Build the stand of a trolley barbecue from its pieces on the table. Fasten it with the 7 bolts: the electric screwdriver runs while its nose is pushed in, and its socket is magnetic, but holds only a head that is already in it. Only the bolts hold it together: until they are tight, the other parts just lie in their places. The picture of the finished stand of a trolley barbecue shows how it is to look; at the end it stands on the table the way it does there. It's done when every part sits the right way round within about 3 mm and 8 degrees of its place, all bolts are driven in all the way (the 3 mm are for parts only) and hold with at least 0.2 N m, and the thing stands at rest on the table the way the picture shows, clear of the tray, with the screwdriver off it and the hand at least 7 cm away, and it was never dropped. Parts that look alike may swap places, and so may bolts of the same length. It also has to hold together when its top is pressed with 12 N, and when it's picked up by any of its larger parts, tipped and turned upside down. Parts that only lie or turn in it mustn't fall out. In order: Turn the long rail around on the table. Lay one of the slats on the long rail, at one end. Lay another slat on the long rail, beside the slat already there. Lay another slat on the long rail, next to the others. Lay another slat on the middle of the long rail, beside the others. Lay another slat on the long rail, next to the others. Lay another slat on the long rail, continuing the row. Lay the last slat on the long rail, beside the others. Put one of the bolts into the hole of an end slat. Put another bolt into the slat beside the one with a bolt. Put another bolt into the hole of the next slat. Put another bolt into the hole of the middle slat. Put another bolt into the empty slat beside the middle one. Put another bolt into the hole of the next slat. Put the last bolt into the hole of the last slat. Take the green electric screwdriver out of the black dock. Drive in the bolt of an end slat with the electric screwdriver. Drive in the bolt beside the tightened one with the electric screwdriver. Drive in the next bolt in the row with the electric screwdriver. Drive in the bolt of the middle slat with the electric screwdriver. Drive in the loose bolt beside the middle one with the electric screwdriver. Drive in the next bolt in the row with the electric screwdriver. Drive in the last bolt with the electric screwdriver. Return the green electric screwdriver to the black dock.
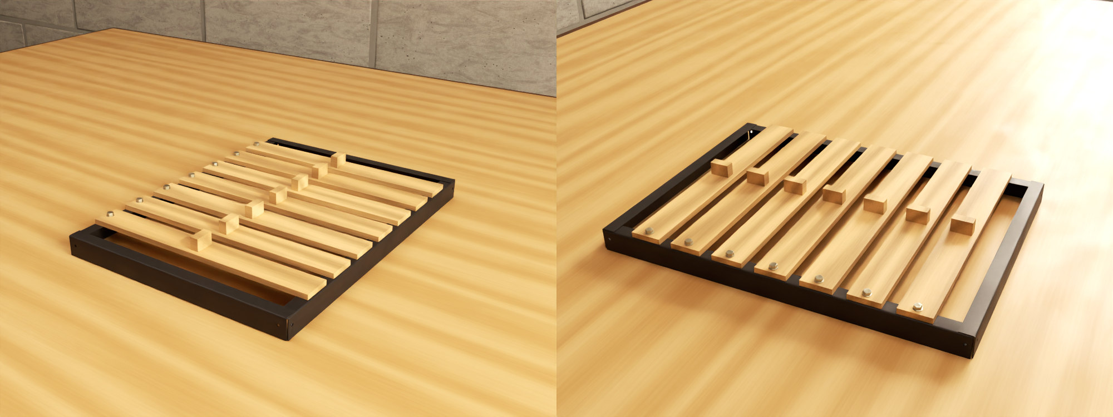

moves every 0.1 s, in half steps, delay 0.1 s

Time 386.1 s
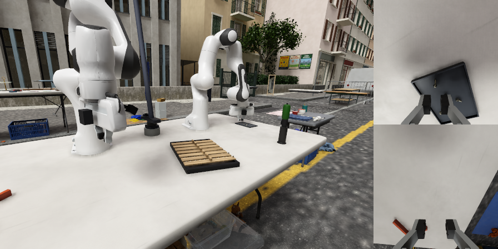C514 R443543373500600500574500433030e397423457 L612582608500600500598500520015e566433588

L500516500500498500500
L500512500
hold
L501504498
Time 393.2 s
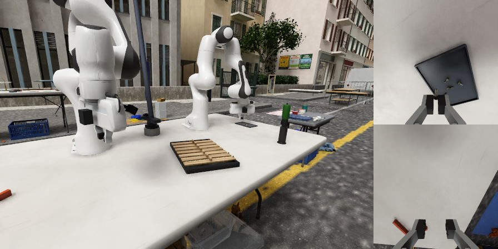C514 R443543373500600500574500433030e397423457 L612574597501599488599500513007e555428584

L500490386460526498500
L499488383460528500500
L491492381460528503500
L481494384464528505500
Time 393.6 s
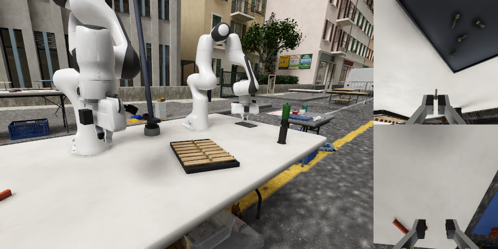C514 R443543373500600500574500433030e397423457 L611572574498593462600500493007e554427580

L477494386465528507500
L473492388471528506500
L463494388475528507500
L456494388478530506500
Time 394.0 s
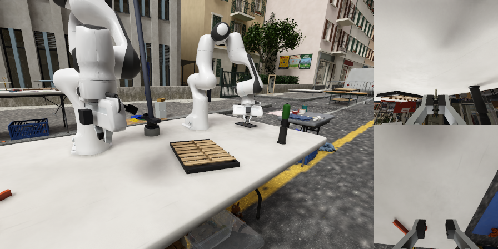C514 R443543373500600500574500433030e397423457 L605571550485582445596500473007e556427577

L455492392482530507500
L454490397485530507500e509504484
L450492399488528506500
L448494399491528506500
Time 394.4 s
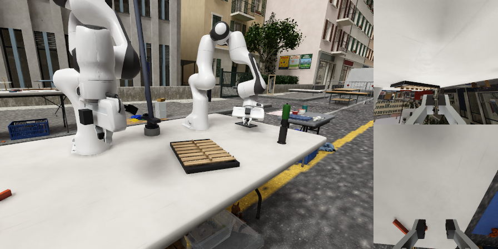C514 R443542373500600500574500433030e397423457 L596569528469574441589500454007e558428573

L446494398491528506500
L443494398491528506500e527512487
L443494398490528507500
L445494400490530507500
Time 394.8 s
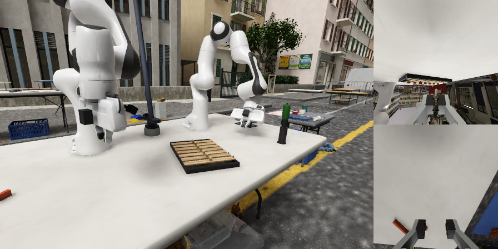C514 R443542373500600500574500433030e397423457 L584568507454569445577501436007e563430570

L445494402490530510500
L444492404489528512500
L442494400487528515500e561542481
L440496399488528516500
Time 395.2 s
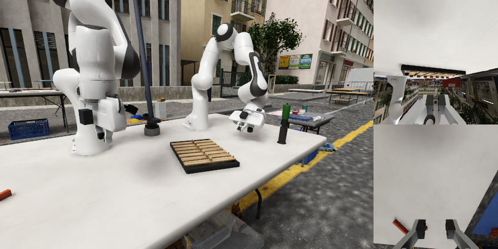C514 R443542373500600499574500433030e397423457 L572566487438562452562501421007e573437565

L439498400487526518500
L438498402487526518500
L440502403487526520500
L440504406489526522500
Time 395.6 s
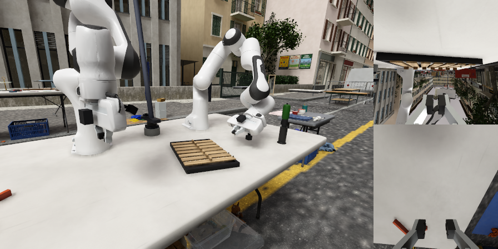C514 R443542373500600499574500433030e397423457 L559566466421549462544501410007e585449555

L442512417492522521500e544580443
L448520436493516520500
L461528461494508515500
L474526481496502509500
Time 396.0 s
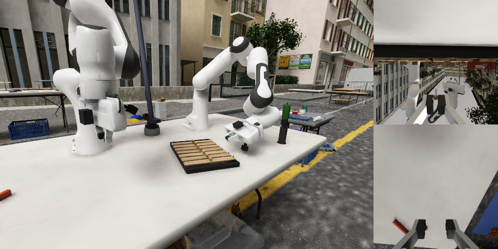C514 R443542373500600499574500433030e397423457 L547568450410534473529501404007e592465544

hold
L498504499
hold
hold
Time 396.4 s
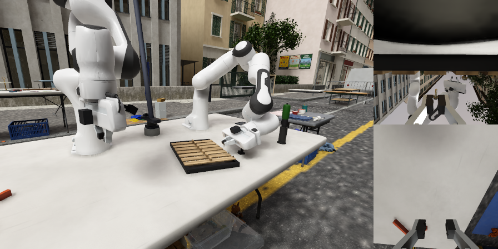C514 R443543373500600499574500433030e397423457 L545571449409531473529501404007e593467543

hold
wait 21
L500502500
L503514502
L506524505
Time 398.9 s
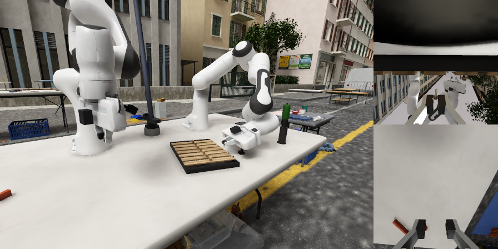C514 R443543373500600500574500433030e397423457 L545572449409531472529501404007e593468543

L506526505
L502518501
L499512502
hold
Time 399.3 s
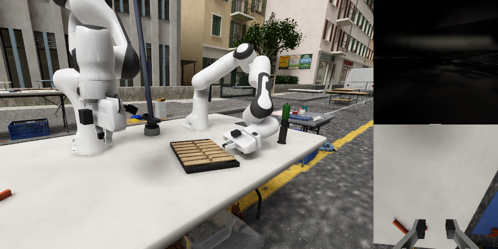C514 R443543373500600499574500433030e397423457 L546576450409531472529501404007e594471542

hold
hold
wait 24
L501502498500500497500
L501504498499500494500
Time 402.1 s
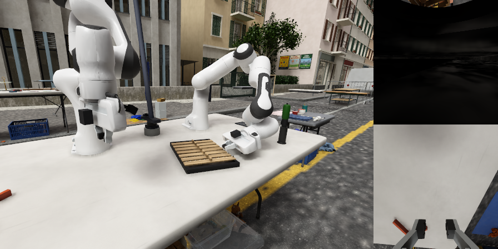C514 R443543373500600500574500433030e397423457 L546577450409532472529501404007e594470542

L498506499
hold
hold
L500502500
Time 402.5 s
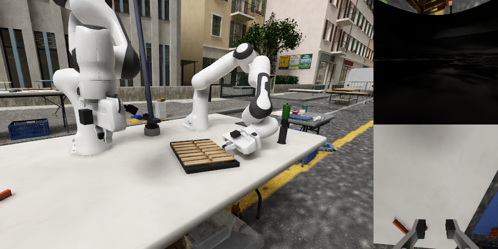C514 R443543373500600500574500433030e397423457 L546577450410533472529500404007e594470542

hold
hold
hold
hold
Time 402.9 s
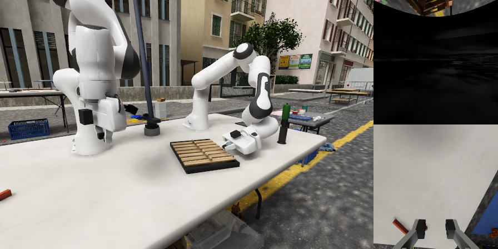C514 R443543373500600500574500433030e397423457 L546577450410534472529500404007e594470542

hold
hold
hold
hold
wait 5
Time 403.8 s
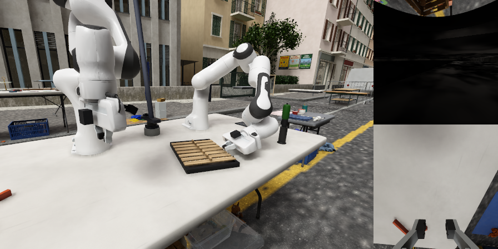C514 R443543373500600500574500433030e397423457 L546577450410534472529500404007e594470542

hold
hold
L500504500
L502504501
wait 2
L500500500
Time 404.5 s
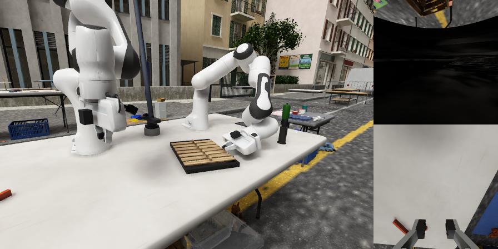C514 R443543373500600500574500433030e397423457 L546578450410534472529500404007e594470542

hold
hold
hold
hold
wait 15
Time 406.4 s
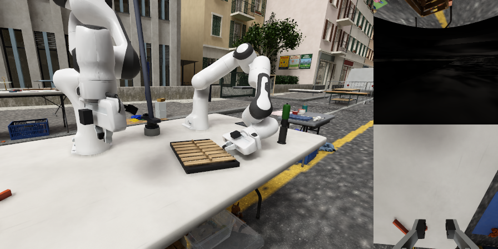C514 R443543373500600500574500433030e397423457 L546578450410534472529500404007e594470542

hold
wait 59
L500500500500500500508
hold
hold
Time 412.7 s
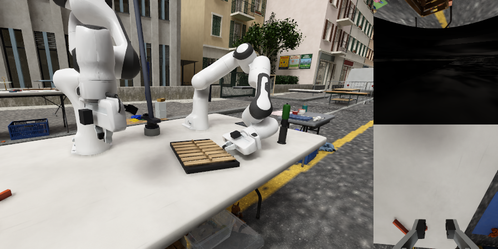C514 R443543373500600500574500433030e397423457 L546578450410534472529500404007e594470542

hold
hold
L500488500
L500470500
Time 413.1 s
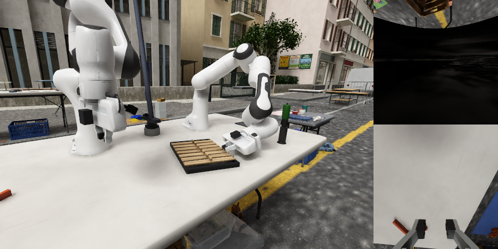C514 R443543373500600500574500433030e397423457 L546578450410533472529500404015e594470542

L508452513502506497500
L517444535503514492500
L531452563502524487500
L541476590503534482500
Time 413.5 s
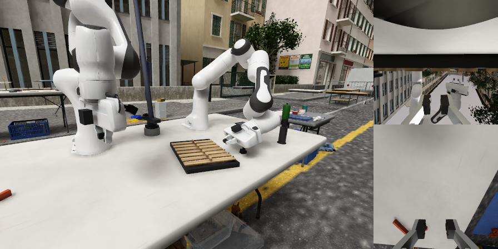C514 R443543373500600500574500433030e397423457 L548568455410537478523500403015e589458547

L544494605504538478500e471450526
L544502609502540477500
L545500608501542478500
L550498604499542477500
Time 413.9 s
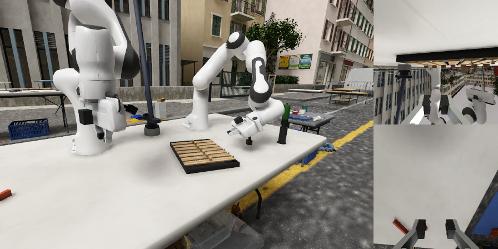C514 R443543373500600500574500433030e397423457 L556566473413550499501499400015e584450551

L556496599498542476500
L558496597497542478500
L560496594497542478500
L561498592494540478500
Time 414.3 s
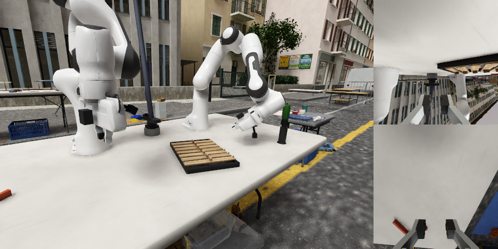C514 R443543373500600500574500433030e397423457 L569566496427564523469499405015e574439555

L561500590491540478500e462468521
L561502590491540478500
L565502590490540480500
L571500589489540482500
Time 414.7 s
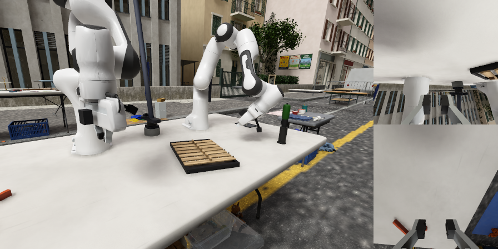C514 R443543373500600500574500433030e397423457 L580566512444575535446499416015e567434559

L572500591486540482500
L570496591486540482500
L566496593485540484500
L562498591482540484500
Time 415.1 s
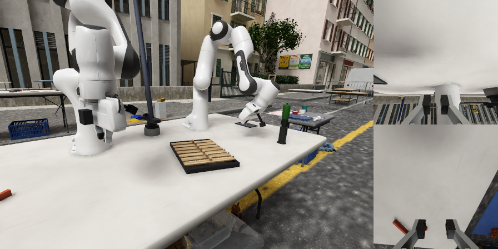C514 R443543373500600500574500433030e397423457 L596565533466585540422499437015e556428564

L558502593481540486500
L553502596481540486500
L548502600481540489500
L543502604480540490500
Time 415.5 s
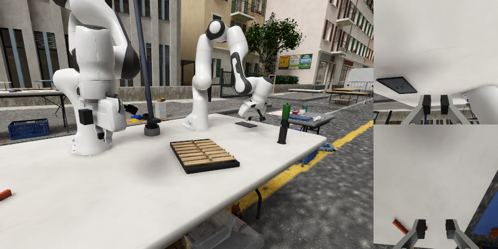C514 R443543373500600500574500433030e397423457 L608566553485593534407499462015e550425569

L537504605478538493500
L529502606478538493500
L520502604479536495500
L513502604480536497500
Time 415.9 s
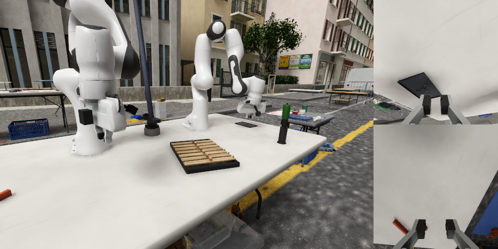C514 R443543373500600500574500433030e397423457 L616566574497598521401499490015e549425575

L507504602480534500500
L505508601480534500500
L504518592483530500500e521512553
L503540580486524502500
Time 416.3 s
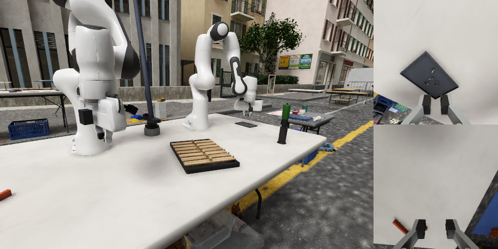C514 R443543373500600500574500433030e397423457 L618568595500600506401500516015e552426584

L503554560490516503500
L502554531494508501500
L501538508
L498518499501500498500
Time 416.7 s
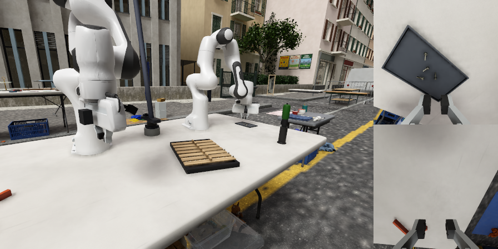C514 R443543373500600500574500433030e397423457 L618578605499600499404499527015e561432596

L500504500
hold
hold
L500500500
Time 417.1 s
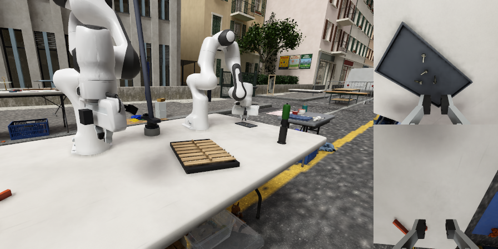C514 R443543373500600500574500433030e397423457 L618579605500600500404500526015e561433596

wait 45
L500502500
L501512498
L504524495
L502528497
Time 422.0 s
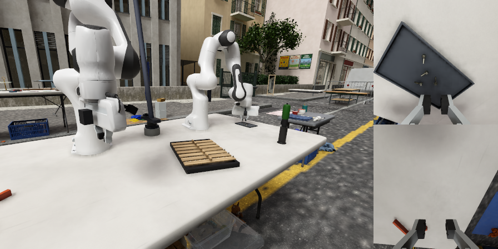C514 R443543373500600500574500433030e397423457 L619581605500600500404500526015e564434596

L501524498500502500500
L500514500
L500508500
L500504500
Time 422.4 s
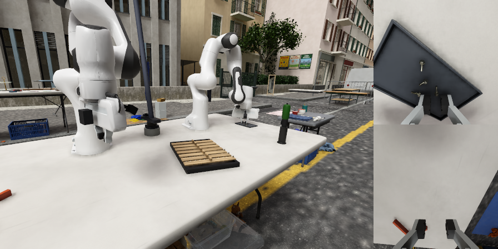C514 R443543373500600500574500433030e397423457 L619585605500600500404500527015e568437598

L498506499
hold
L498504499
hold
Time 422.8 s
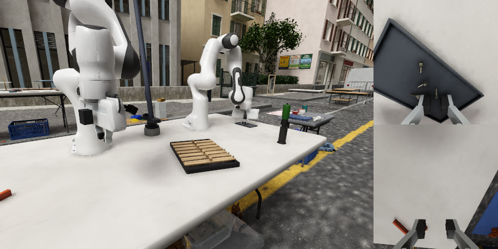C514 R443543373500600500574500433030e397423457 L618586604500600500404500527015e568437598

hold
L499502502
hold
L500500500
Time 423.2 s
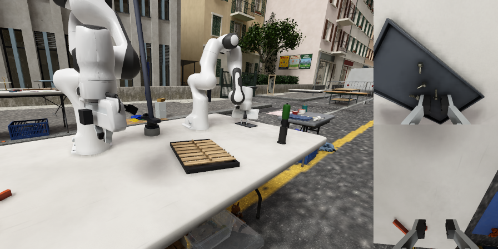C514 R443543373500600500574500433030e397423457 L618586604500600500404500527015e569438598

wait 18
L500500500500500500495
hold
hold
L500500500500500500497
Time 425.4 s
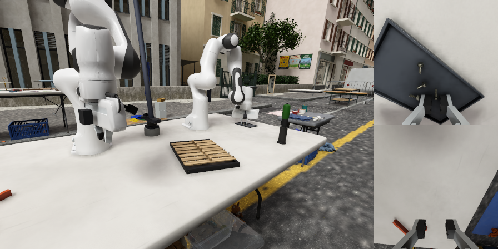C514 R443543373500600500574500433030e397423457 L618586604500600500404500527009e569437598

hold
hold
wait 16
L500490500
L498472499
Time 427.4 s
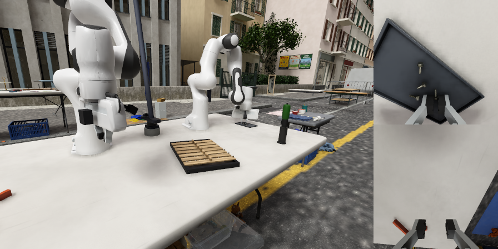C514 R443542373500600500574500433030e397423457 L618586604500600500404500527007e568437598

L498452489503494500500
L497442468508486499500
L494450444511478498500
L491472424516472499500
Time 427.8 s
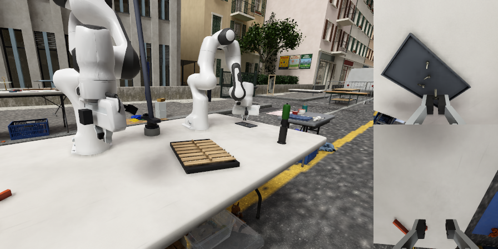C514 R443543373500600500574500433030e397423457 L617575598501600505402500518007e559430588

L489488410518468499500
L489492400520466500500
L490490396520464500500
L487490393520462503500
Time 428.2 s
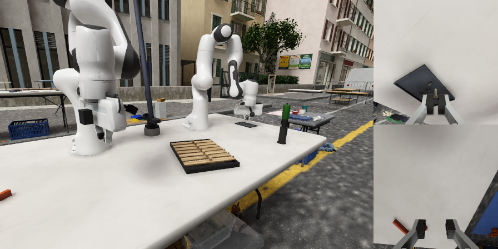C514 R443542373500600499574500433030e397423457 L615573578499598519400500493007e556427577

L481488394522460504500
L473486395522460507500
L463484398521460508500
L454488404520460510500
